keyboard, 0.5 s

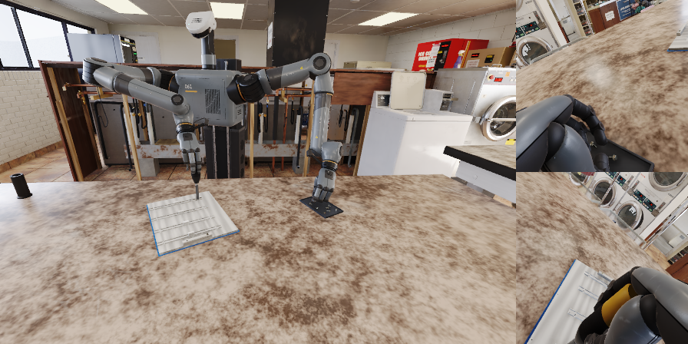R -232 340 848, 3 100 -3, 34 -4 -94, 27, tips 19 27 123, 26 70 124, 6 69 123, -14 42 56. L 232 463 830, -29 96 1, 8 2 100, 1, tips 17 -34 107, 25 -59 109, 6 -44 75, -13 -40 66. Base. Camera 1245, 1 38 92, 100 -2 0

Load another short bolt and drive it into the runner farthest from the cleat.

R> x15 index 0 1 0
